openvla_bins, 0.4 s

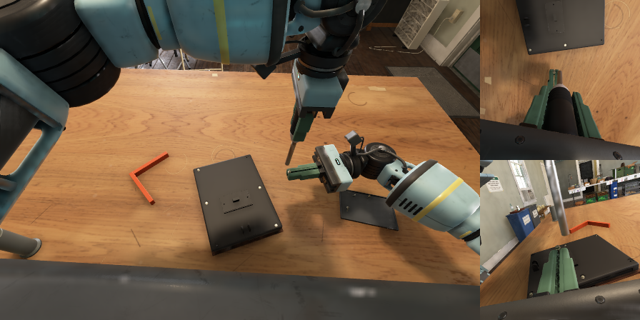R 129 35 501, -99 15 -1, -13 -80 59, 2. L 111 -62 389, 0 59 81, 5 -81 59, 31. Base. Head 3 54. Camera 557, 0 -59 -81

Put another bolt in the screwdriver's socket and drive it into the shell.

127 128 128 128 128 128 10 129 129 129 128 128 128 2 128 128 128 128 128
